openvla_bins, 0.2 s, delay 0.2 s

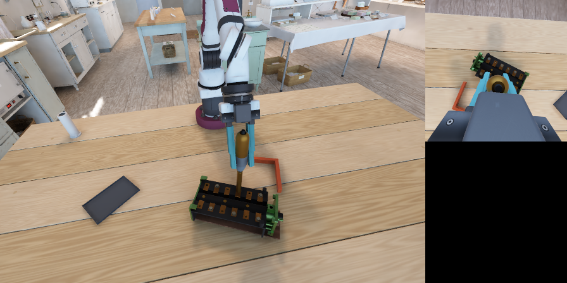R 68 47 446, 10 96 25, -99 11 -6, 30. Camera 539, -4 -75 -66

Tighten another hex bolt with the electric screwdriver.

128 129 128 128 128 128 0
